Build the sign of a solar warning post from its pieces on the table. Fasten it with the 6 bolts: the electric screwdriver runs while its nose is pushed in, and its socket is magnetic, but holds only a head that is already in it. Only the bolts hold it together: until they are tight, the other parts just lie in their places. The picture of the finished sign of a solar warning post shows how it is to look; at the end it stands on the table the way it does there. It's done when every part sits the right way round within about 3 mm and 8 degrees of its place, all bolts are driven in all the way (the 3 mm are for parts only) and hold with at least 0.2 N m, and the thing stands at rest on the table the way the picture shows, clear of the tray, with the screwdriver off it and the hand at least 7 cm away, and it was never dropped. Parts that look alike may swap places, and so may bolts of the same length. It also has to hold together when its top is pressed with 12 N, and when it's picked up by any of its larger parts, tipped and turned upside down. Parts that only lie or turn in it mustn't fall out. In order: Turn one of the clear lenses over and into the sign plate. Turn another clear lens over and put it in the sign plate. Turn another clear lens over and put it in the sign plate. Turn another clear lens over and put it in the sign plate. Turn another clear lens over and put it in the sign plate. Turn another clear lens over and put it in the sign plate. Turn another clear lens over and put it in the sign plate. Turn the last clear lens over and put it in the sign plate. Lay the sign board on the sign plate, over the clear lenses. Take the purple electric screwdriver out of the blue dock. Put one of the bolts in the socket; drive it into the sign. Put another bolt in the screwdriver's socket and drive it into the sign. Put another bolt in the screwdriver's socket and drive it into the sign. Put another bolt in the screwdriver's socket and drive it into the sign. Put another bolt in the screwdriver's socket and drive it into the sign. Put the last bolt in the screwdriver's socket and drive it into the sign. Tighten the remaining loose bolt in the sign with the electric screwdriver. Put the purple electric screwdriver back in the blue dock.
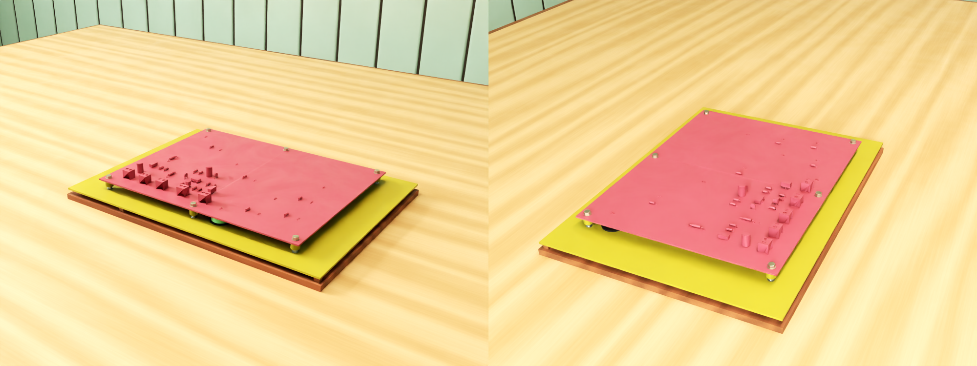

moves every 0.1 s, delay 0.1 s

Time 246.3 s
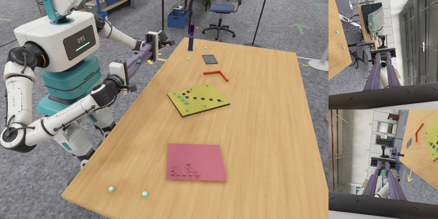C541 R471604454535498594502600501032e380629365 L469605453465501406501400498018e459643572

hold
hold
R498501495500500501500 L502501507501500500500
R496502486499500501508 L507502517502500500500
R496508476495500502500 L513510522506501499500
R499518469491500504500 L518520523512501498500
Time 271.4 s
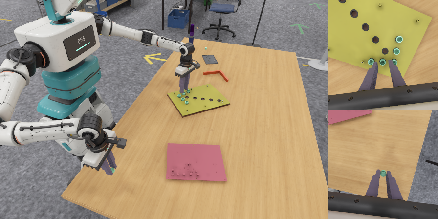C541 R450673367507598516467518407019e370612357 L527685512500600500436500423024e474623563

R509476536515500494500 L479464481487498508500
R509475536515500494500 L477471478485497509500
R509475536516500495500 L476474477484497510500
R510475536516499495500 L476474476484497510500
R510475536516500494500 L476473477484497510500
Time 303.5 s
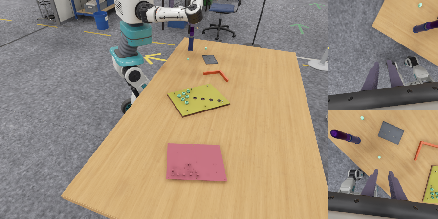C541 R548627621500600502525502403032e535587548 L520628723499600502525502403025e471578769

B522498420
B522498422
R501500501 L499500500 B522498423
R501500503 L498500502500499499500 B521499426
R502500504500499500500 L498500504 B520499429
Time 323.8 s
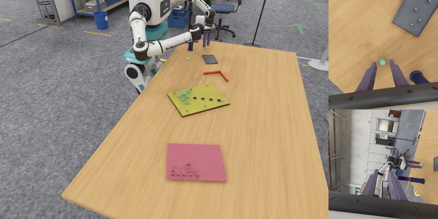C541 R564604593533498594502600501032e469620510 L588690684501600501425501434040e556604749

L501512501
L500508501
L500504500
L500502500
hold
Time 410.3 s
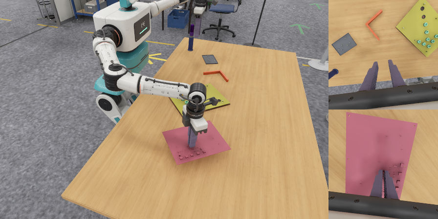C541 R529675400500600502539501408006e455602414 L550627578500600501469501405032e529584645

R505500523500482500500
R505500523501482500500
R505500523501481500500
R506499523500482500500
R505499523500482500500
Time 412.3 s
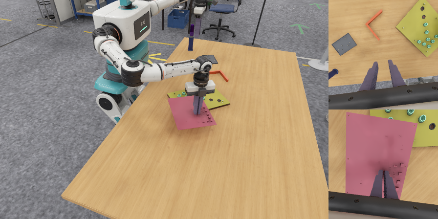C541 R539675450499600500597501523006e470601422 L550627578500600501469501405032e529583646

R505499523501482500500
R505500523500482500500
R506500522500482500500
R506500523500482500500
R505499523500482500500
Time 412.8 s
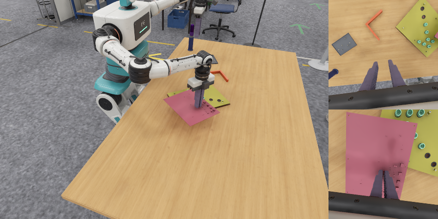C541 R542675463498600500581501558006e478602428 L550627578500600501469501405032e529583646

R505499522500482500500
R505500522500482500500e512497511
R505500523500482500500
R505499523500482500500
R505499523501482500500
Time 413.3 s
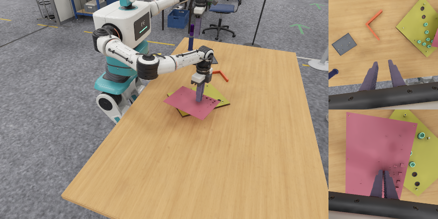C541 R544674474498600499559502581006e483601433 L550627578500600501469501405032e529583646

R505499523501482500500
R505500523500482500500
R505500523500482500500
R505499523500482500500
R506499523500482500500
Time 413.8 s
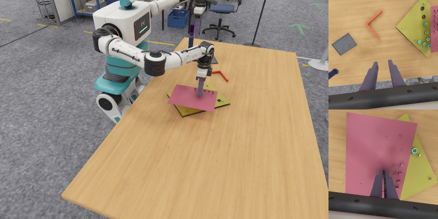C541 R547674487499600499526501596006e490602441 L550627578500600501469501405032e529583646

R506500522500482500500
R505500522500483500500
R505499523500482499500e510496517
R506499523500482499500
R506500522500482500500
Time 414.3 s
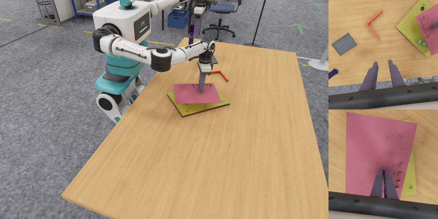C541 R551674501499600498488502599006e497601452 L550627578500600501469501405032e529582646

R505502521500483500500
R504508517500487500500
R502516511500492500500
R501519505501496500500
R500516501
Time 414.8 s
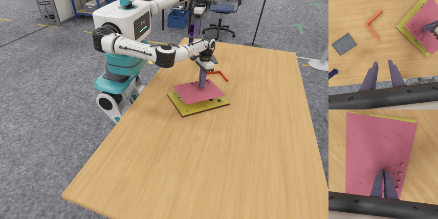C541 R554678509499600498464502593006e500604459 L550627578500600501469501405032e529582646

R500510500
R500505500
R500502501
hold
R500500500499500500500
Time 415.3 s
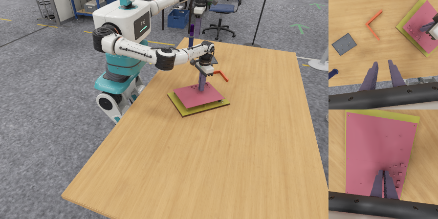C541 R554683510500600499463501593006e500607460 L550627578500600501469501405032e529582646

hold
hold
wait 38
R500501500
R501505500
R501508500
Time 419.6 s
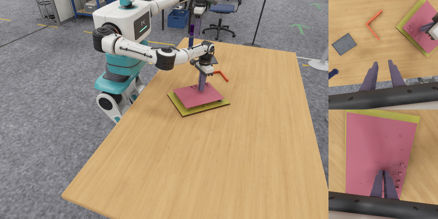C541 R554684510500600498463502593006e500607461 L550627578500600501469501405032e529582646

R500507500
R500505500
R500504500
R500504500
hold
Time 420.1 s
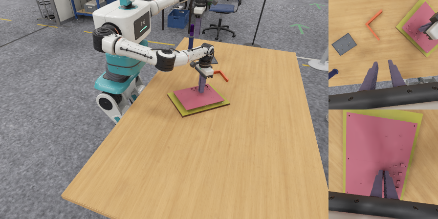C541 R554687510500600498463502593006e500609461 L550627578500600501469501405032e529582646

R500501500
hold
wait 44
R500499500
R500498499
hold
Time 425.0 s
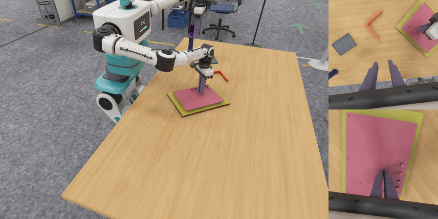C541 R554687509500600498463502593006e500609461 L550627578500600501469501405032e529582646

R500500500
hold
R500501500
R500501500
hold
hold
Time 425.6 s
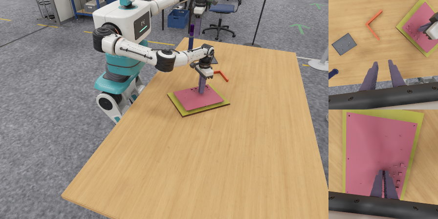C541 R554688509500600498463502593006e500609461 L550627578500600501469501405032e529582646

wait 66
R500500500500500500515
R500500500500500500508
hold
hold
hold
hold
hold
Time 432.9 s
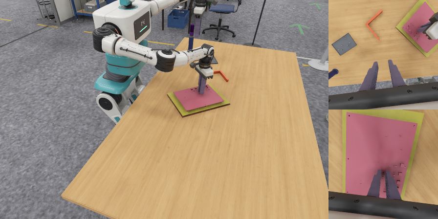C541 R554688509500600498463502593014e500609461 L550627578500600501469501405032e529582646

R500491500
R500479500
R498471498500505500500
R496468496500511500500
R494475494500515500500
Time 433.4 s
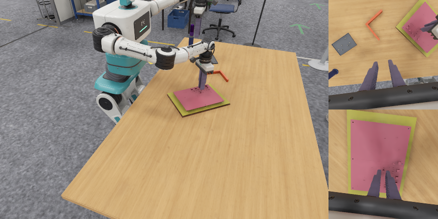C541 R554678509500600498469502595014e500605459 L550627578500600501469501405032e529582646

R493485492500517500500
R492492491500518501500e496493489
R493492491500519501500
R493492492500519500500
R493491492500519500500
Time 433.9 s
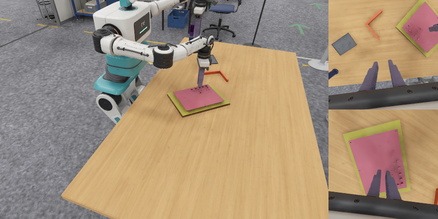C541 R549670504499600498506502600014e497600452 L550627578500600501469501405032e529583646

R493492491500518500500
R493492492500518500500
R492492492500519501500
R492492492500519501500
R493492491500518500500
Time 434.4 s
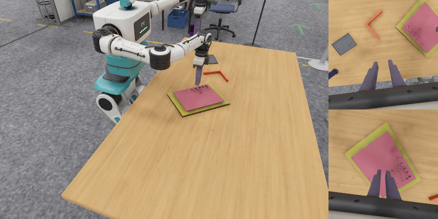C541 R544665500498600499542502591014e494599446 L550627578500600501469501405032e529583646

R493492492500518500500
R493492492500519500500
R493491491500519500500e494493491
R493491491500518500500
R492492492500518500500
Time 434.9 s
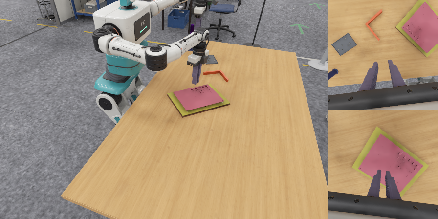C541 R541661496499600500569501572014e491597442 L550627578500600501469501405032e529583646

R492493492500519501500
R492492492500519501500
R492492492500518500500
R493492492500518500500
R493492492500518500500
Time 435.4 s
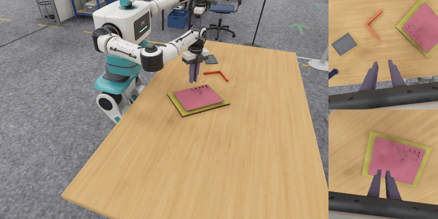C541 R536656492499600500592501540014e486595436 L550627578500600501469501405032e529583646

R493492492500519501500
R493491491500519501500e493493493
R493491491500518500500
R492492492500518500500
R492492492500519500500
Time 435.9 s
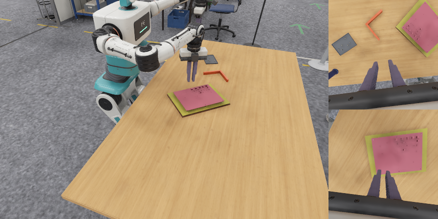C541 R532651487499600501600501505014e482592432 L550627578500600501469501405032e529583646

R493492492500519500500
R493492491500518501500
R493492491500518501500
R493492492500518500500
R492492492500519500500
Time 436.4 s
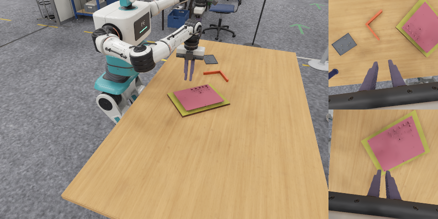C541 R528647483499600502595501469014e477590428 L550627578500600501469501405032e529583646

R492492492500519500500e492492494
R493492491500518501500
R492492492500518501500
R492492492500519500500
R493491492500519500500
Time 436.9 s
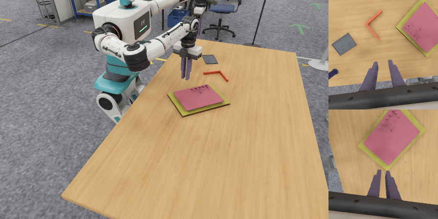C541 R524642478500600502577501436014e472587424 L550627578500600501469501405032e529582646

R493492491500518500500
R493492491500518500500
R493492492500518501500
R493492492500518501500
R493492492500519500500
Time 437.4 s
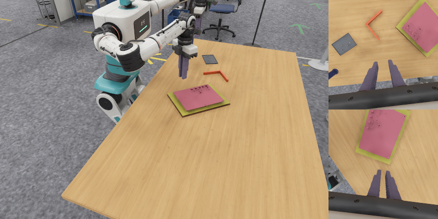C541 R521638474500600502553502415014e469586422 L550627578500600501469501405032e529582646

R493492492500519500500
R493492492500518500500
R493491492500518500500e491492496
R493491492500519501500
R493492492500519501500
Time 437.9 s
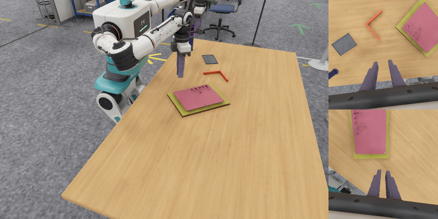C541 R517632469501600502515502401014e462582419 L550627578500600501469501405032e529582646

R493493492500518500500
R492492492500518500500
R492492492500518500500
R493492491500518500500
R494493492500515500500
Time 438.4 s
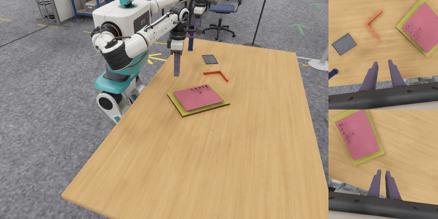C541 R514628464502600502479502402014e457581416 L550627578500600501469501405032e529582646

R496495495500511501500
R497498497500507501500
R499500499
R500500500
hold
hold
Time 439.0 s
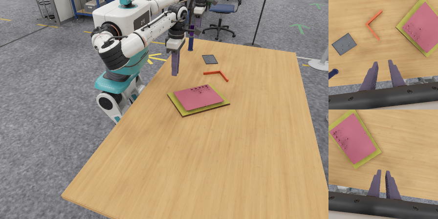C541 R512627462501600502468502405014e456581416 L550627578500600501469501405032e529582646

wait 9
R499500499 L500500499 B499500496
R497500497500501500500 L501500496500501500500 B497500489
R494500495500502500500 L502500492500502500500 B495500482
R491500493500502500500 L502500489500503500500 B493500476
R491500493500503500500 L502500488500503500500 B492500470
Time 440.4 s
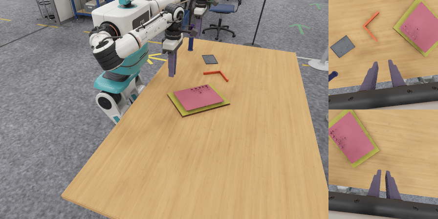C541 R506627458501600501463502407014e444581415 L550627572500600501463501407032e533581639

R491499493500503500500 L501500488500503500500 B490500463
R491499493500503500500 L501500488500503500500 B488501457
R490500494500503500500 L501499488500502499500 B486501451
R490500495500502500500 L500500489500502499500 B485501446
R490500495500502500500 L499500490500503500500 B484501441
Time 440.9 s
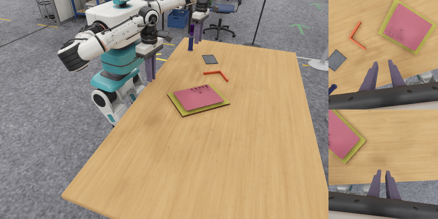C541 R478627448501600501443502418014e408582418 L546627549501600501444501417032e543581617

R491500496500502500500 L499500490500503500500 B483501437
R492500497500502500500 L499500491 B482501433
R492500498500502500500 L498500492500502500500 B480501429
R492500499500502500500 L498500493500502500500 B479501425
R493499499500502500500 L498499494 B479502423
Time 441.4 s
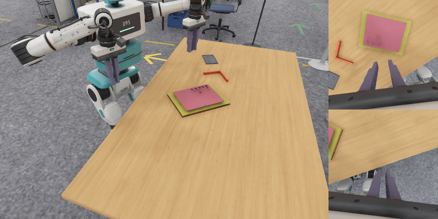C541 R437627443502600501422502438014e359583436 L532627520501600502422502438032e548580585

R495499500 L498500495499501500500 B479502421
R496500500500501501500 L499500496499502500500 B478502420
R496500500 L498500497 B478501419
R497500500 L498500498 B478501418
L499500499 B478502419
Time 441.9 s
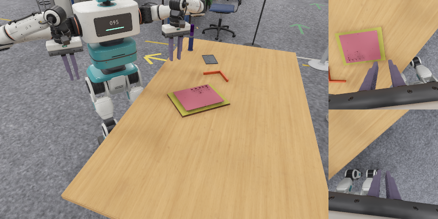C541 R395627453502600500407502464014e324584463 L509627497501600501407501464032e544580559

B477502420
R502500501 L501500502 B478502421
R502500500 L501500502 B479501423
R503500499 L503500501500499500500 B480501426
R504500498500499500500 L504500502 B481501429
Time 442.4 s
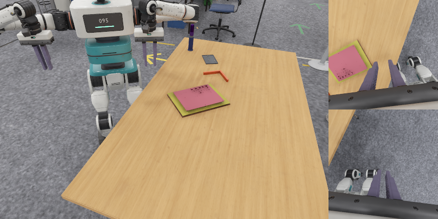C541 R354627478502600500400502498014e288584516 L475627482501600500400501497032e528580526

R505500498 L505500503500499500500 B481501432
R505500497500499500500 L506500503 B482501436
R506500496500498500500 L506500503500498500500 B484501441
R507500495500498500500 L508500503 B486501446
R507500494500498500500 L509500503500498500500 B487501451
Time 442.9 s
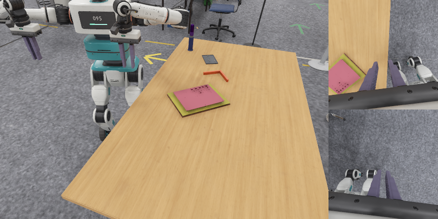C541 R333627503502600499402502520014e277583553 L452627479502600500402502520032e514581510

R507500494500498500500 L509500503499497500500 B488501457
R507500493500498501500 L510500503499497500500 B489500463
R507500492500497501500 L510500503500498500500 B491500469
R507500492500497500500 L511500504501498500500 B494500476
R508500492500497500500 L512500503500497500500 B496500483
